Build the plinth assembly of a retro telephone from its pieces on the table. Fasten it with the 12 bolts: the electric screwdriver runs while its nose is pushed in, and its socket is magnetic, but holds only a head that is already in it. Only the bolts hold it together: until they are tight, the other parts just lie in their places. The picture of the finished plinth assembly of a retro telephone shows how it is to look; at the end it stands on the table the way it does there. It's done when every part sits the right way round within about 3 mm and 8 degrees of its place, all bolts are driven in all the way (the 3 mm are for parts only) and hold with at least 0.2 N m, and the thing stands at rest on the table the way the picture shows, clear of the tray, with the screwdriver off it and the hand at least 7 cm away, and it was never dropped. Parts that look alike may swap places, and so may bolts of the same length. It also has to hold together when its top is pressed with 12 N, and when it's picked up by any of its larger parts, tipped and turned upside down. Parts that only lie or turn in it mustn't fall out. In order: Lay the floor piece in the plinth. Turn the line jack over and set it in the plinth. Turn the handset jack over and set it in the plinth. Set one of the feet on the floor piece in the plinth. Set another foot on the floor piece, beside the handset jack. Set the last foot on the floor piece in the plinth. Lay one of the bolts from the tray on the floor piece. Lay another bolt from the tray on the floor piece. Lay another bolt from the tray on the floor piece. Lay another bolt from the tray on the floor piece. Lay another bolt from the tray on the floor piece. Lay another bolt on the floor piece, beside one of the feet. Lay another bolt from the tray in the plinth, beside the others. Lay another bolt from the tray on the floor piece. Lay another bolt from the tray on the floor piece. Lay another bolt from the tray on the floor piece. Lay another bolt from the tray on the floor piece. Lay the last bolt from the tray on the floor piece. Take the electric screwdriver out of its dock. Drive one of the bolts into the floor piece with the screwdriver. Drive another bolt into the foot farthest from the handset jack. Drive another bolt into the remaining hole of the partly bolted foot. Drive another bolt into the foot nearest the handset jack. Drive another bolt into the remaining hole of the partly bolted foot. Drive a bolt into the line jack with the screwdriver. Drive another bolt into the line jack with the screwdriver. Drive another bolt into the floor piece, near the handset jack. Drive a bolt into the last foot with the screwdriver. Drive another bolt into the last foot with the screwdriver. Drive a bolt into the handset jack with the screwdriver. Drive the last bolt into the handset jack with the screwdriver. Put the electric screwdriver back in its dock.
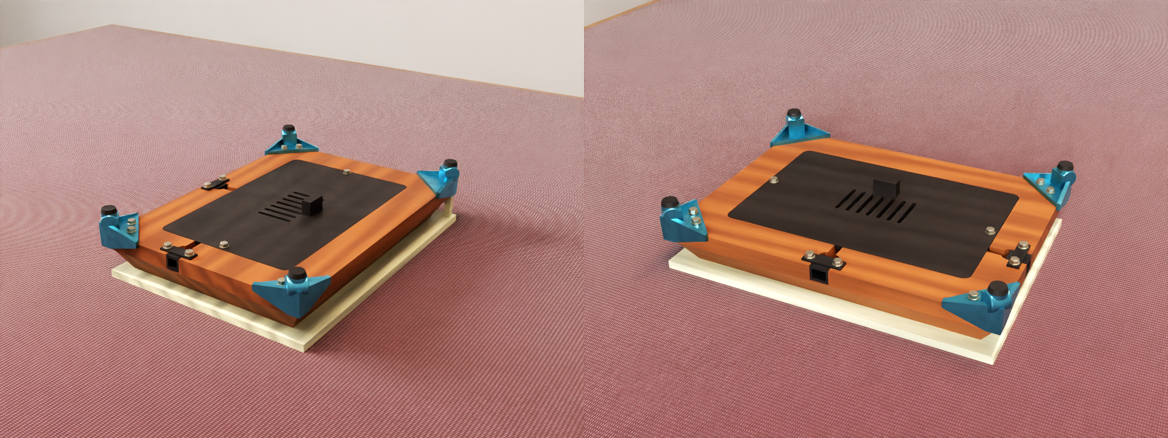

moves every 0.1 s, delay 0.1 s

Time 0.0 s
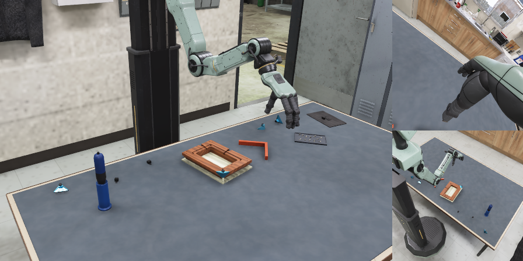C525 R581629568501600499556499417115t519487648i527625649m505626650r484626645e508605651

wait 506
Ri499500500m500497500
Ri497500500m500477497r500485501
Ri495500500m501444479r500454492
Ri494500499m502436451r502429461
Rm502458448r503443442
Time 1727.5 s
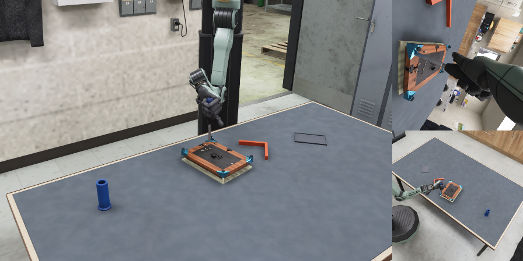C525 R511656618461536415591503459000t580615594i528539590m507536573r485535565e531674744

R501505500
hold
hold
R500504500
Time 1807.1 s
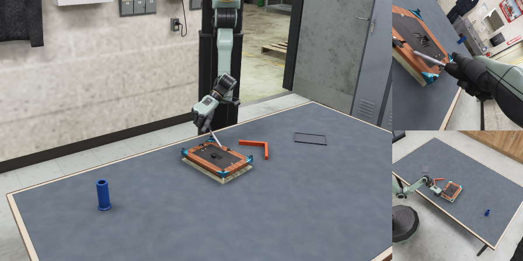C525 R506681641467595500439479424000t580615594i528539589m507536573r484535563e540674742

R506500492
R506499493
R505497494501500500500
R505496495502500501500
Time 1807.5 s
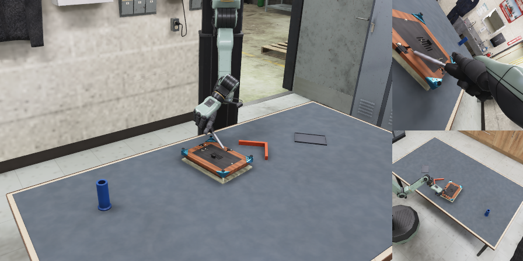C525 R508682638468595500439479424000t580615594i528539589m507536573r484535563e541673740

R504495496502500502500
R504492496504500503500
R505488496506500505500
R505486495508500507500
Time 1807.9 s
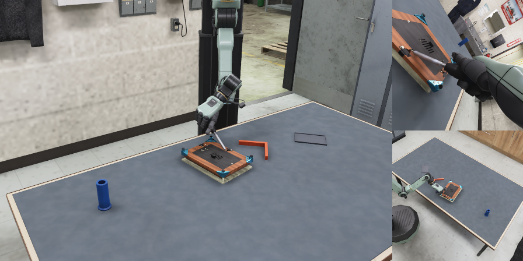C525 R510680636465593504439481423000t580615594i528539589m507536573r484535563e542672735

R505485493509500507500
R506484492510500508500
R507483491511500509500
R510482489512500509500
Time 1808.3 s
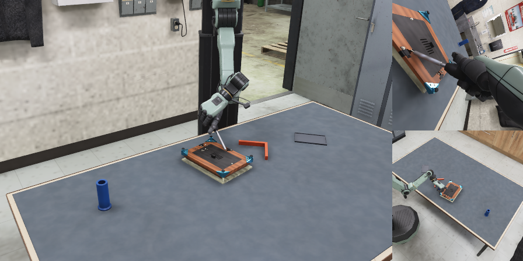C525 R512673634454587517441484420000t580615594i528539589m507536573r484535563e545668726

R511481488513500510500
R512481487513500511500r500504495
R513481486514500511500
R513482485514500511500
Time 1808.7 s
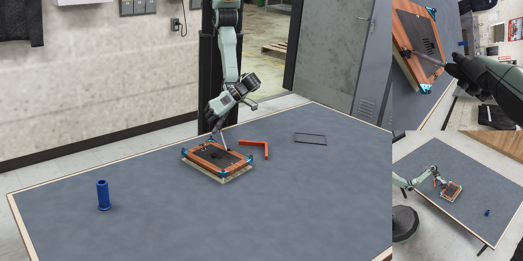C525 R515665630441574533443491418000t580615594i528539589m507536573r484535563e550660713

R513483484513500511500
R513485484513499511500
R515487483513499510500
R515489483513500510500
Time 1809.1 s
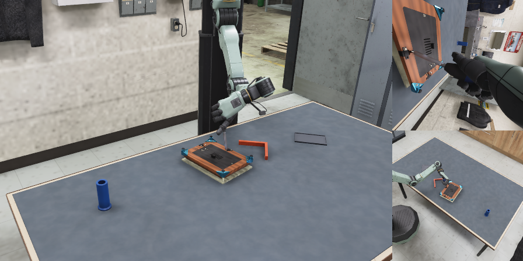C525 R520658623429553547444499417000t580615594i528539589m507536573r485535563e557650702

R515490483512500510500
R512493486509500508500
R509495490506499505500
R505497495504499502500
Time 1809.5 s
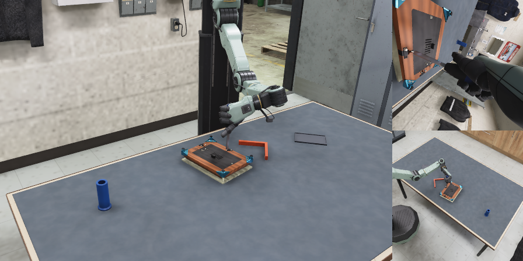C525 R526653617423531556443506418000t580615594i528539589m507536573r485535563e563638692

hold
hold
hold
hold
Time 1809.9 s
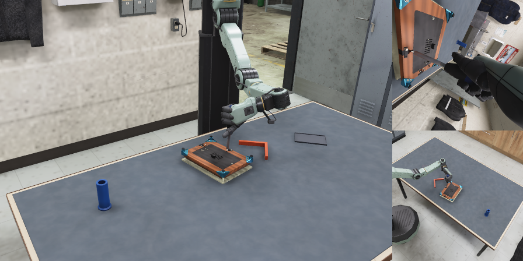C525 R527652615422527556443508418000t580615594i528539589m507536573r485535563e564635690

R500499500499500500500
hold
hold
hold
hold
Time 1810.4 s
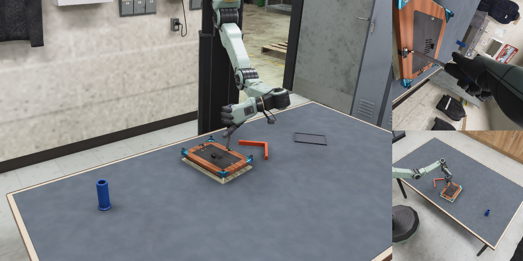C525 R527652615422527556443507418000t580615594i528539589m507536573r485535563e564635690

hold
hold
hold
hold
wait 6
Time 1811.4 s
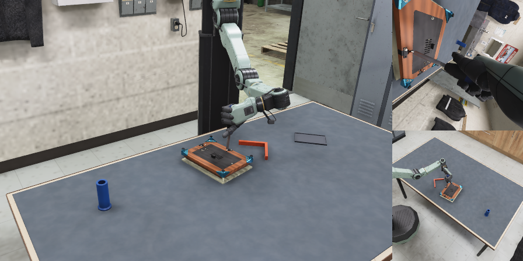C525 R527652615422527556443507418000t580615594i528539589m507536573r485535563e564635690

hold
hold
hold
hold
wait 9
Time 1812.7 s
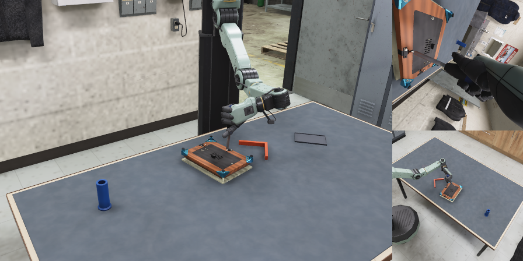C525 R527652615422527556443507418000t580615594i528539589m507536573r485535563e564635690

hold
hold
hold
hold
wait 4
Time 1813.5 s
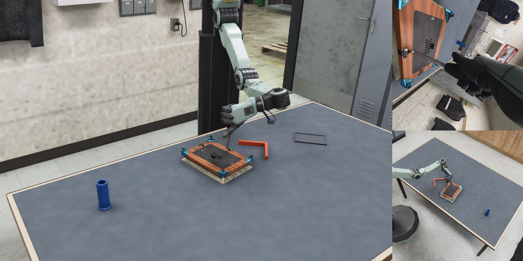C525 R527652615422527556443507418000t580615594i528539589m507536573r485535563e564635690

hold
hold
hold
hold
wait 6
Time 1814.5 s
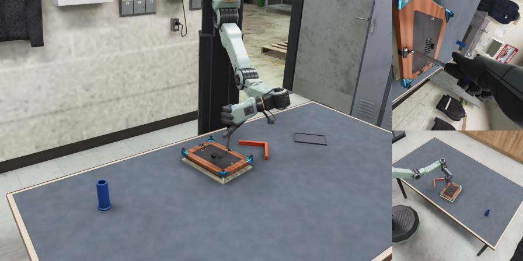C525 R527652615422527556443507418000t580615594i528539589m507536573r485535563e564635690

hold
hold
hold
hold
hold
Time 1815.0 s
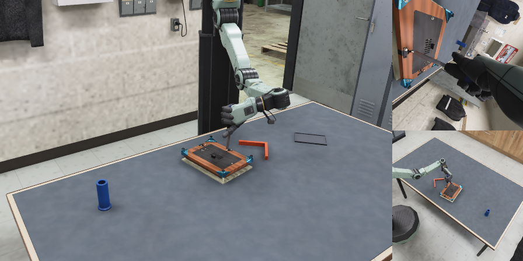C525 R527652615422527556443507418000t580615594i528539589m507536573r485535563e564635690

hold
hold
hold
hold
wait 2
